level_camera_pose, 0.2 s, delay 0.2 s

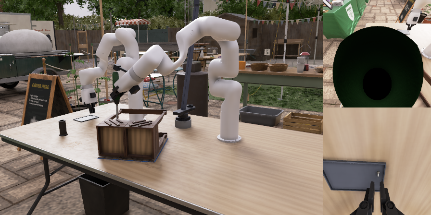R -502 490 2023, 15 98 -12, 62 0 78, 11. L -212 256 1357, -65 62 44, 57 1 82, 29. Camera 544, -1 23 97, 100 3 0
R374623756515598488562500578011 L447564589435562544557501582029

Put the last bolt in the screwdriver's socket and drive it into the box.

L447565589436563544557500582000
